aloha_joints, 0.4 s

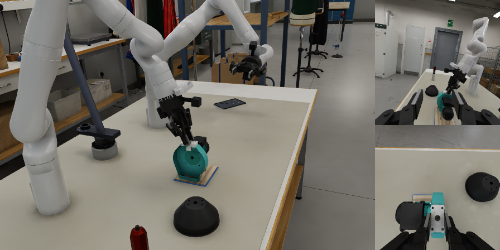R joints 34 21 -21 117 42 37 -84, 397 -51 163, 36 1 -93, 3 -100 0, 24. L joints -41 51 -23 98 -59 91 134, 495 240 304, 1 -100 0, -99 0 16, 54. Camera 821 -890 605, -41 82 -39, 90 42 -6
[-0.722, 0.891, -0.402, 1.715, -1.030, 1.581, 2.333, 0.63, 0.591, 0.375, -0.371, 2.039, 0.738, 0.643, -1.474, 0.28]

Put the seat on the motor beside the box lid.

[-0.722, 0.892, -0.402, 1.715, -1.030, 1.581, 2.334, 0.63, 0.592, 0.378, -0.367, 2.044, 0.745, 0.632, -1.481, 0.45]
